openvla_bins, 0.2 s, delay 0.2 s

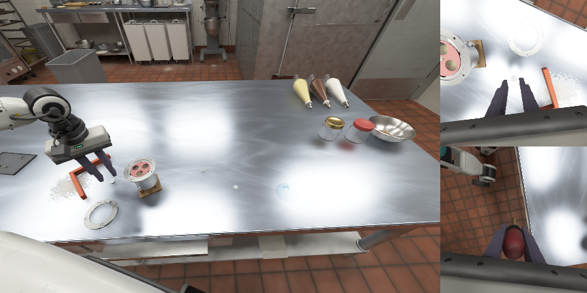R 447 92 237, -1 71 71, 29 -68 68, 36. L -367 91 543, 0 69 72, -84 38 -37, 27. Base. Head 18 45. Camera 496, 0 -71 -71

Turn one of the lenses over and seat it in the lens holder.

128 128 128 128 128 128 51 128 130 129 128 129 128 54 128 128 128 128 128
